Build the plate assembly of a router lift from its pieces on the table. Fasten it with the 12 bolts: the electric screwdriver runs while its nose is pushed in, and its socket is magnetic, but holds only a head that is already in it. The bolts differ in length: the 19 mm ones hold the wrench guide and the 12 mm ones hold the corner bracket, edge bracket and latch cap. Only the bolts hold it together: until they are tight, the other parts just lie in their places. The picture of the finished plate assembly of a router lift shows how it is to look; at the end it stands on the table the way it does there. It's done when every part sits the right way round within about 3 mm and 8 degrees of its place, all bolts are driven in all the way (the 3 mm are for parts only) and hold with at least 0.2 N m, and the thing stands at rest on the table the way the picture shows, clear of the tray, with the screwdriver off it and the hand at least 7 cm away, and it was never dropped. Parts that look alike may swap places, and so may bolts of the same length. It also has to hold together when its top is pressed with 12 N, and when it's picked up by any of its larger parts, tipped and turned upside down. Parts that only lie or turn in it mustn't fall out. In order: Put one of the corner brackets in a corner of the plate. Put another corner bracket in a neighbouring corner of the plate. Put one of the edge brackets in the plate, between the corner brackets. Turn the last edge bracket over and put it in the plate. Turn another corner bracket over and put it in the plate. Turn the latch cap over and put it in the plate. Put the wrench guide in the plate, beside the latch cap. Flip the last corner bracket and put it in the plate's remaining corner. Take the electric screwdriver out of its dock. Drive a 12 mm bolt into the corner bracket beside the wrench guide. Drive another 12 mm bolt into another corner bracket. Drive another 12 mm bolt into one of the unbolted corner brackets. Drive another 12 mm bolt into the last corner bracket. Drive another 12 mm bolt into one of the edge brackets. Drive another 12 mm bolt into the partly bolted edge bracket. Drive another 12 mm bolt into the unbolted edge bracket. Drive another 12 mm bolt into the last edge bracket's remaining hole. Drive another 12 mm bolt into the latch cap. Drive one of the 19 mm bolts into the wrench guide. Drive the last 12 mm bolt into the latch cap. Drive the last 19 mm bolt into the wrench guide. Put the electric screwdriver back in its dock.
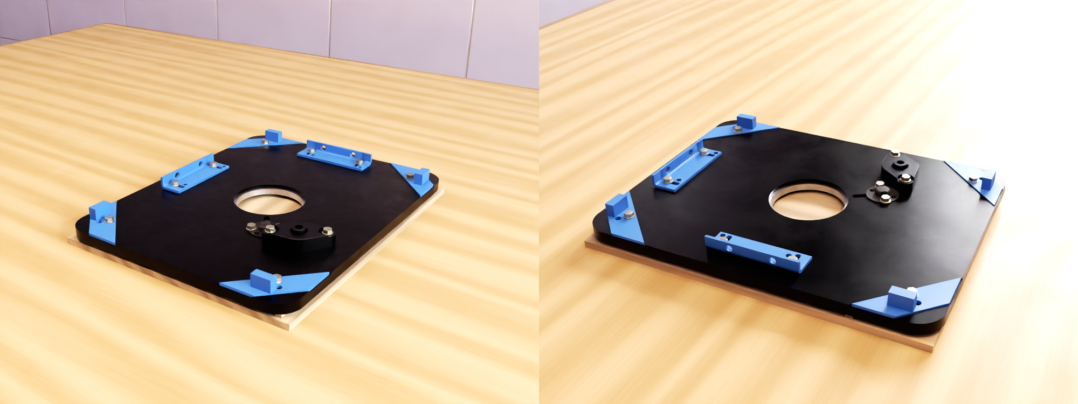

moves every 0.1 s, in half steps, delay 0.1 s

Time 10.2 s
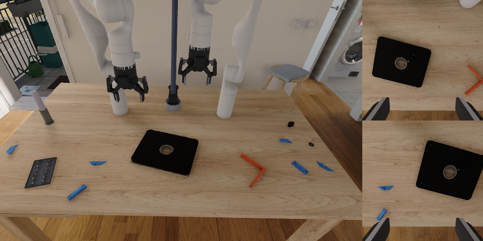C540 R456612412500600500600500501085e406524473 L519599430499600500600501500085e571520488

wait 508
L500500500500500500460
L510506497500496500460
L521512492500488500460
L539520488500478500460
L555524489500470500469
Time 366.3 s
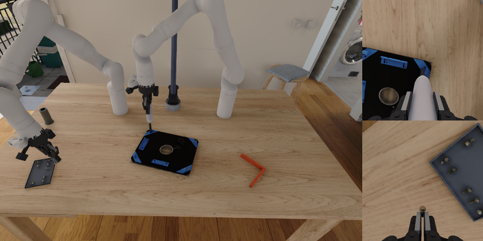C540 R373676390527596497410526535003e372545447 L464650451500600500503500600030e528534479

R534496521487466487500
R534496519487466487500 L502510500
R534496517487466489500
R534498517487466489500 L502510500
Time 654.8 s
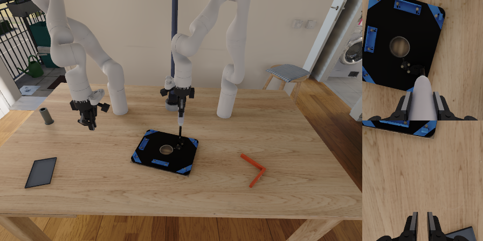C540 R409649414500600500492500400013e372531473 L505645440500600500500500600029e556523484

hold
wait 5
L500502500
L498504500
L500506500
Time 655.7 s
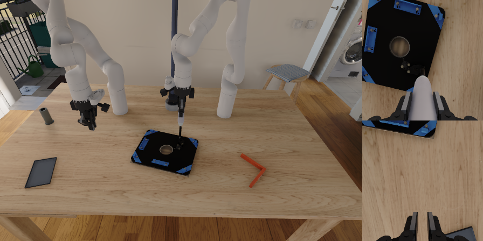C540 R409649414500600500492500400013e372531473 L505645440500600500500500600029e555523484

L500506500
L500508500e492502503
L500508500
L500506500
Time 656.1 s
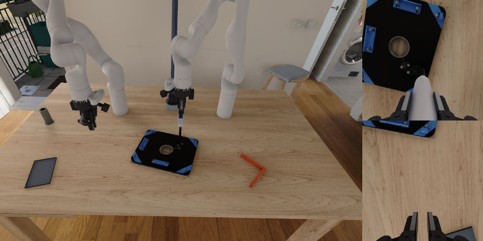C540 R409649414500600500492500400013e372531473 L505647440500600500500500600029e554523483

L500508500
L500510500
L500510500
L500510500
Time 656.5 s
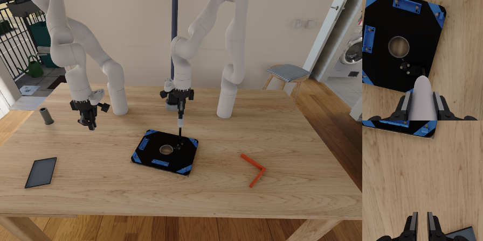C540 R409649414500600500492500400013e372531473 L504647440500600500500500600029e553523483

hold
hold
hold
hold
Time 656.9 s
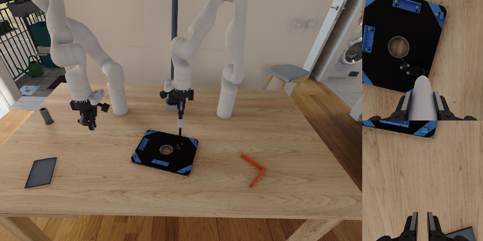C540 R409649414500600500492500400013e372531473 L504648440500600500501500600029e553523483

L500510500
hold
L500510502
hold
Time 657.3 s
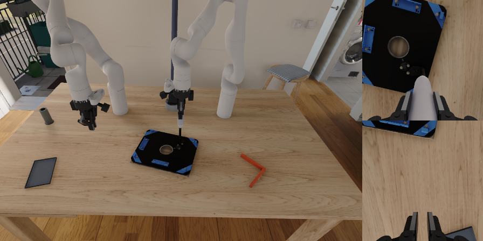C540 R409649414500600500492500400013e372531473 L504648440500600500500500600029e553524483

hold
L500510500
hold
hold
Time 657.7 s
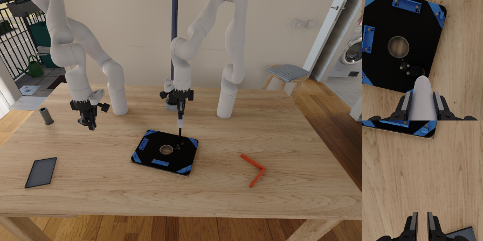C540 R409649414500600500492500400013e372531473 L504648440500600500501500600029e553524483

hold
hold
hold
hold
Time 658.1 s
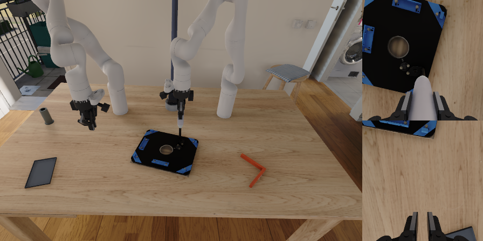C540 R409649414500600500492500400013e372531473 L504648440500600500500500600029e553524483

hold
L500510500
hold
L502510502
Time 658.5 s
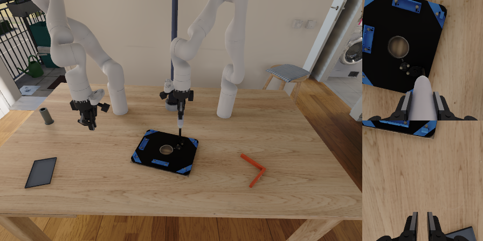C540 R409649414500600500492500400013e372531473 L504649440500600500500500600029e553524483

hold
hold
hold
L500510500
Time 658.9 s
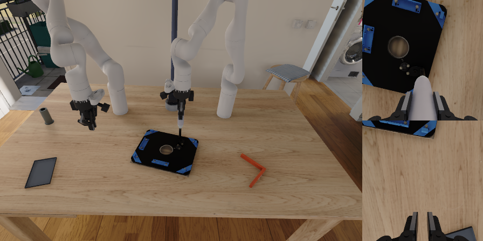C540 R409649414500600500492500400013e372531473 L505649440500600500500500600029e553524483

L500512500
hold
L502510502
L502510502
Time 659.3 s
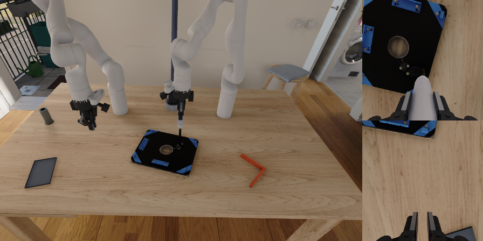C540 R409649414500600500492500400013e372531473 L504649440500600500500500600029e553524483

hold
L500512500
hold
L500512502
